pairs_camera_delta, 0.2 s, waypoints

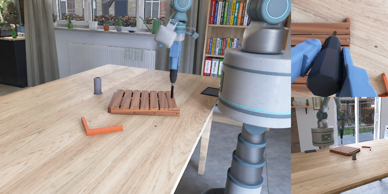R 115 -127 1004, -6 94 33, -31 30 -90, 29. Base. Camera 405, 3 -95 -32

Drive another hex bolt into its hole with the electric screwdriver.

position x=+2 y=+13 z=-30 rotation rx=-0.7 ry=-0.4 rz=-0.2 grip=-29 | base forward=+0 left=-1 turn_left=+0.0
